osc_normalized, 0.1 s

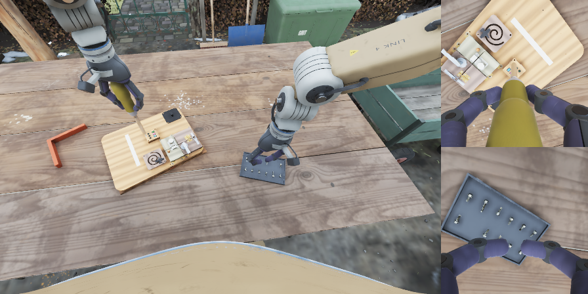R 365 -131 68, -5 11 -99, -31 94 12, 11, tips 0 -14 129, 0 14 130. L 471 256 202, 0 1 -100, 18 98 1, 22, tips 0 19 146, 0 -19 146. Base. Head 0 57. Camera 94 0 575, 54 0 -84, 0 -100 0

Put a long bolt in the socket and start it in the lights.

[-0.002, 0.007, -0.067, 0.000, 0.000, 0.000, 0.82, 0.000, 0.000, 0.000, 0.000, 0.000, 0.000, 0.002, 0.001, -0.037, -0.001, 0.001, -0.007, 0.89, 0.000, 0.000, 0.000, 0.000, 0.000, 0.000, 0.000, 0.000, 0.000, 0.000, 0.000]
